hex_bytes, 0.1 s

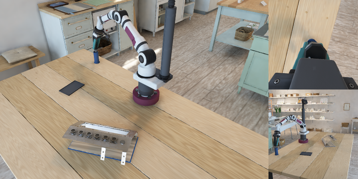R -307 713 1547, -30 93 20, 55 0 84, 28. Camera 850, 0 59 81, 100 0 0

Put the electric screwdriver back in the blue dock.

800800800800800800739
